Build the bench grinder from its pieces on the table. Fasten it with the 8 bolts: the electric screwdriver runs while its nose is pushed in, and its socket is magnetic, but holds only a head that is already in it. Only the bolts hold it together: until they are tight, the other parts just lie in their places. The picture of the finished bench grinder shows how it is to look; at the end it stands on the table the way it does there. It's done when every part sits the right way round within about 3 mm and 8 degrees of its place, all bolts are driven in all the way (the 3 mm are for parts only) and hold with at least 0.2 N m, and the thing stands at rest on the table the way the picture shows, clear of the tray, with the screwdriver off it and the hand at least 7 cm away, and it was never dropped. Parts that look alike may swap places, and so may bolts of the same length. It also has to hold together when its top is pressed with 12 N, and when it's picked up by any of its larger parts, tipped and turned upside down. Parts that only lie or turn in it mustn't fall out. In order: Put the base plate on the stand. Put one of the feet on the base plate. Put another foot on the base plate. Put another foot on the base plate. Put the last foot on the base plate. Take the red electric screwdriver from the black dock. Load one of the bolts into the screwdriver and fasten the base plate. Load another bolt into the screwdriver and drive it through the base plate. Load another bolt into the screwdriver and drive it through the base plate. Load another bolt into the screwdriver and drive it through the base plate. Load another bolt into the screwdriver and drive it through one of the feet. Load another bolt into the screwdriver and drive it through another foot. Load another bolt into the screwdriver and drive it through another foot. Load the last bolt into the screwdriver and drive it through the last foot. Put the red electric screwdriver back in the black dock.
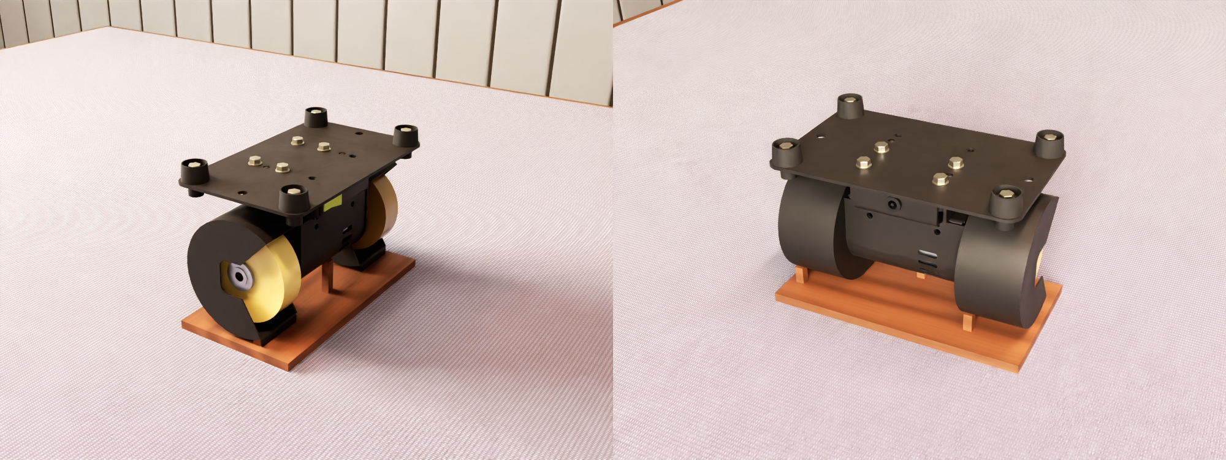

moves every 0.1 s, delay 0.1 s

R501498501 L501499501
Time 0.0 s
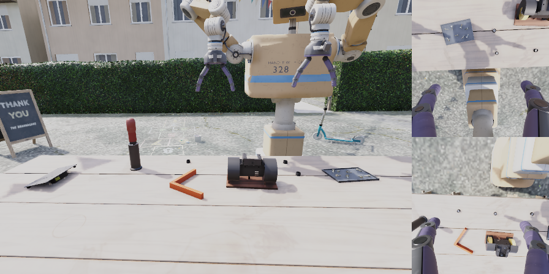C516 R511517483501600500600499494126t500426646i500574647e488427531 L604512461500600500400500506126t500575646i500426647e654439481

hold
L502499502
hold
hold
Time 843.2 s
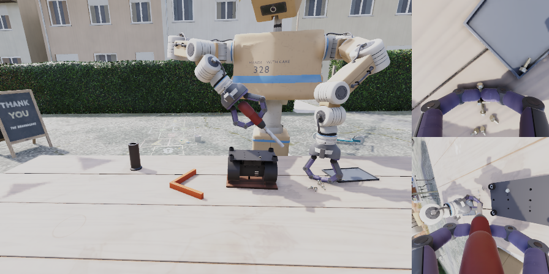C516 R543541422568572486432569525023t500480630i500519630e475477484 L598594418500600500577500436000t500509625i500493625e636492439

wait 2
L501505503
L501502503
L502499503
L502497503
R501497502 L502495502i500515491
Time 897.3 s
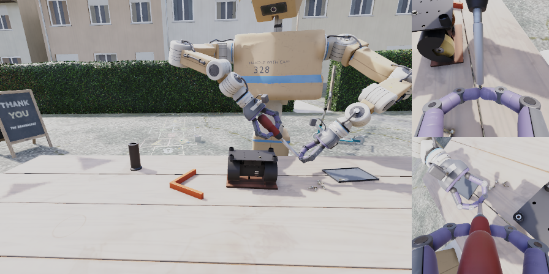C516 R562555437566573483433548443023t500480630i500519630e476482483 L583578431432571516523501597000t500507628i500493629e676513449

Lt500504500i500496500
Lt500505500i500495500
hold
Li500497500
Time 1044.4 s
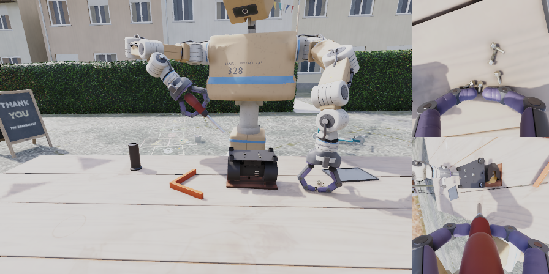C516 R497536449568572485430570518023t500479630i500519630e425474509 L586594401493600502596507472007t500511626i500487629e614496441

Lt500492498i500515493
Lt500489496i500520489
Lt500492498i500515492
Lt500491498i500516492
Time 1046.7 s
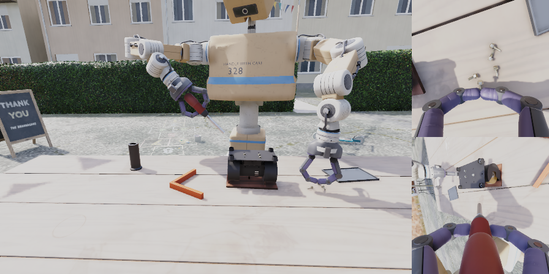C516 R497536449568572485430570518023t500479630i500519630e424474510 L585586401493600502596507471000t500508627i500493628e618490439

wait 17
Lt500490493i500515489
hold
hold
hold
hold
hold
R503498500 L501497502
R507499499 L501495502500499500500
R514499497 L501493503502495501500
R520499496 L501491506505490503500
R527500495 L502490509508484505500
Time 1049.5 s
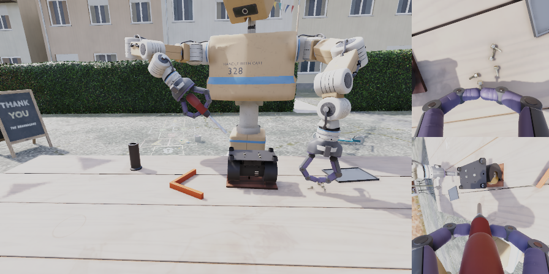C516 R501537448568572486430569518023t500479630i500519630e427474506 L585585402492600504597509476000t500508627i500493628e619489439

R533500494 L501490512510478507500
R537500493 L501491515512475508500
R538501492e523500474 L502492516513473508500
R539502491500500500500 L501494517513472508500e522506503
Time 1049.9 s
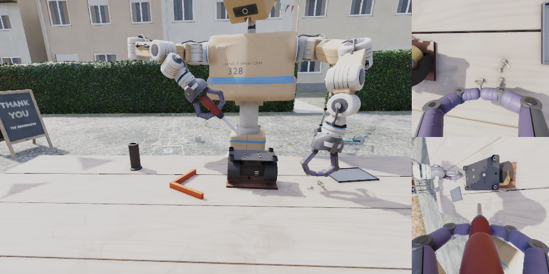C516 R515538444568572486430569518023t500479630i500519630e434475496 L585581407479597515597519512000t500508627i500493628e627490439

R540502491 L501495519513473508500
R539504492 L502497519513474508500
R540504493e531502477 L500496518513473509500
R539509494 L499498519513473509500e532517514
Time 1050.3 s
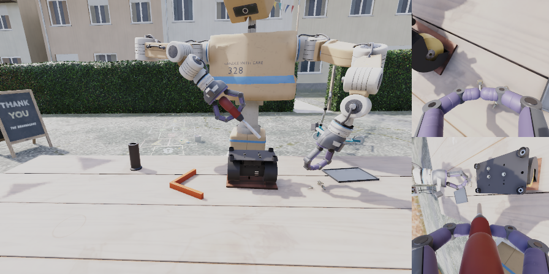C516 R533540439568572486430569518023t500480630i500519630e446477485 L585579414461590520581523554000t500508627i500493628e641495443

R537510493 L499499519513473508500
R535513492500500501500 L500500520513472508500
R532511491i500478486 L499498518512473509500
R528514494 L499500518512475508500i500515490
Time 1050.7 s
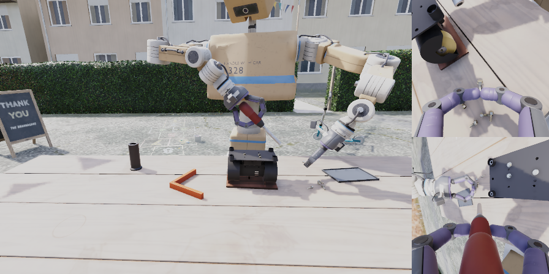C516 R549545435567573487430569518023t500480630i500519630e461482478 L584579421443580517549517586000t500508627i500493628e657504452

R524515495 L500499516511478507500
R518514495 L499498512507483506500
R513511497 L499499508504489504500
R509507499 L499499505503494502500
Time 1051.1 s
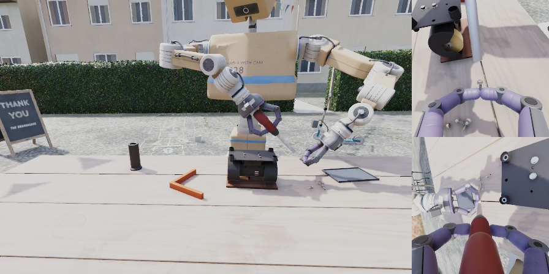C516 R560552432567573487430569518023t500480630i500519630e470486475 L584579426432573508519507598000t500508627i500493628e666508460

R504503501 L499499502
R502501502
hold
hold
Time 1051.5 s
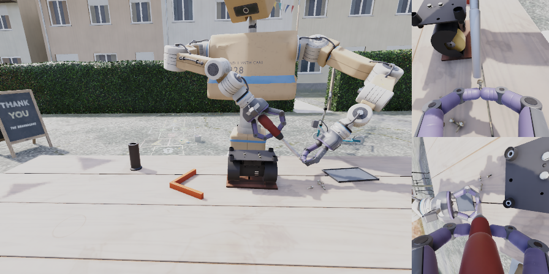C516 R562554432567573487430569518023t500480630i500519630e472487475 L584579427431572507516505599000t500508627i500493628e667508461

hold
hold
hold
hold
Lt500490492
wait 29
Li500514491
hold
hold
hold
hold
hold
hold
hold
hold
hold
hold
hold
hold
hold
hold
hold
hold
hold
hold
hold
hold
R499500502 Lt500490491
R499502504
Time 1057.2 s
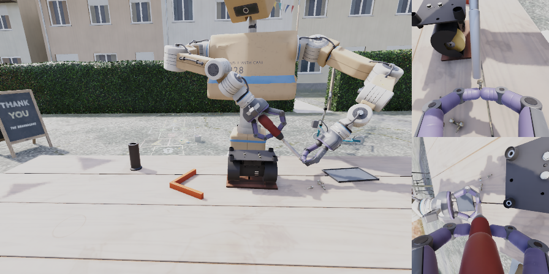C516 R562555432567573486430569518023t500480630i500519630e472487475 L584579427431572508516505599000t500508627i500493628e666508460

R499502505
R500501503
hold
R500500501 L500498501
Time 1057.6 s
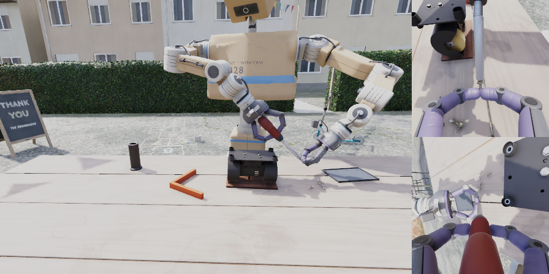C516 R562556433567573486430569518023t500480630i500519630e472488475 L584579427431572508516505599000t500508627i500493628e666508460

R500499501498498500500
R500498502495495501500
hold
R500499502502503499500
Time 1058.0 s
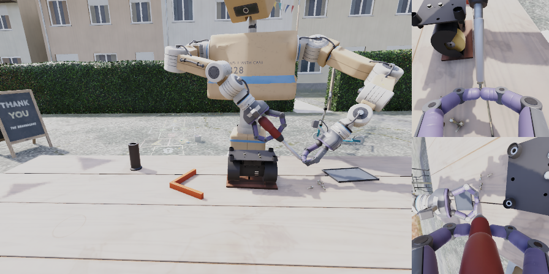C516 R563556433567573486428569512023t500480630i500519630e472488475 L584579427431572507516505599000t500508627i500493628e667508461

R500499501507507498500
R499498501508508498500
hold
R499498502500500500500
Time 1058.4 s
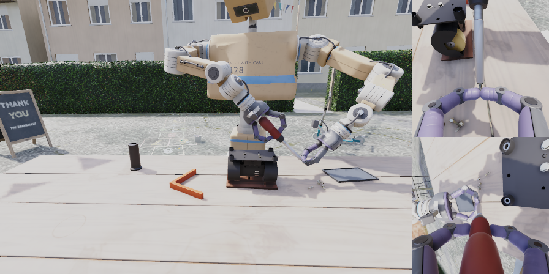C516 R563556433568572486432569525023t500480630i500519630e472490475 L584579427431572508516505599000t500508627i500493628e667508460

R499498502497497501500
R499497501496496501500
R499497501497497501500
hold
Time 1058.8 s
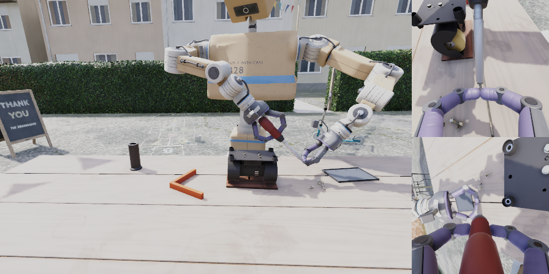C516 R563556433568572486430569518023t500480630i500519630e472489475 L584579427431572508516505599000t500508627i500493628e667508460

hold
hold
hold
hold
hold
hold
hold
hold
hold
hold
hold
hold
hold
hold
Li500514492
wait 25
R498497502
R497496502
hold
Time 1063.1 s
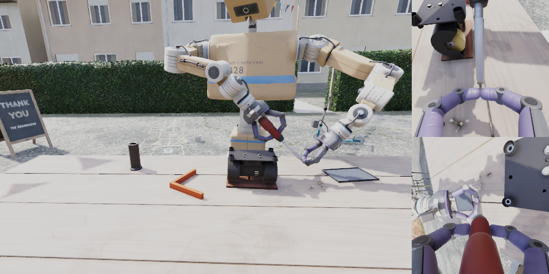C516 R562556433568572486430569518023t500480630i500519630e472488475 L584579427431572508516505599000t500508627i500493628e667508460

R499497501501501500500
R500498501
hold
R500499501497497500500
